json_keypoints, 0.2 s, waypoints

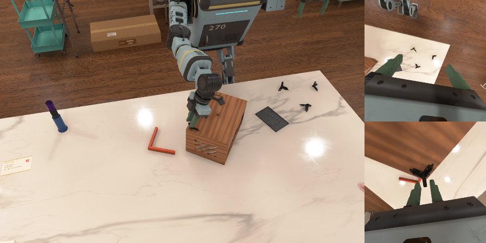R 702 -335 206, 5 -34 -94, 99 16 0, 23. L 296 360 400, 0 0 -100, 0 100 0, 110. Base. Camera 1422 -511 1082, -63 12 -76, 20 98 -1
{"right": {"points": [695.9, -293.6, 318.5, 680.8, -338.0, 205.9, 723.8, -331.2, 205.9]}, "left": {"points": [296.5, 359.9, 520.2, 296.4, 424.9, 400.2, 296.5, 294.9, 400.3]}, "base": [0.0, 0.0, 0.000]}

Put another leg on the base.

{"right": {"points": [694.8, -287.6, 334.6, 679.4, -332.0, 222.0, 722.4, -325.2, 221.9]}, "left": {"points": [296.6, 360.0, 520.1, 296.4, 425.0, 400.0, 296.6, 295.0, 400.1]}, "base": [0.1, -0.1, 0.000]}
